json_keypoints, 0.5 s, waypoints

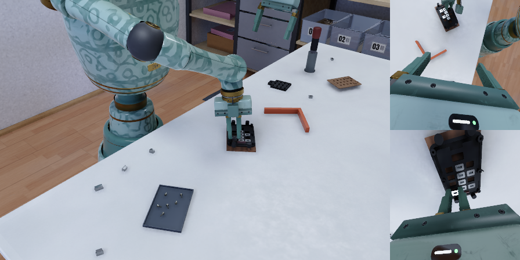R 480 23 796, 17 -5 -98, 79 61 10, 16. L 412 295 1040, 0 -42 -91, -100 0 0, 110. Base. Camera 1016 -773 1446, -55 62 -55, 75 66 0
{"right": {"points": [459.7, 28.9, 914.1, 465.9, 11.9, 794.2, 494.0, 33.7, 797.9]}, "left": {"points": [411.8, 346.1, 1148.7, 347.0, 295.4, 1039.9, 477.0, 295.2, 1040.1]}, "base": [0.0, 0.0, 0.000]}

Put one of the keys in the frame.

{"right": {"points": [459.8, 29.1, 910.9, 468.8, 14.4, 791.3, 491.8, 32.3, 794.4]}, "left": {"points": [411.7, 345.8, 1148.8, 346.8, 295.1, 1040.0, 476.8, 294.9, 1040.2]}}
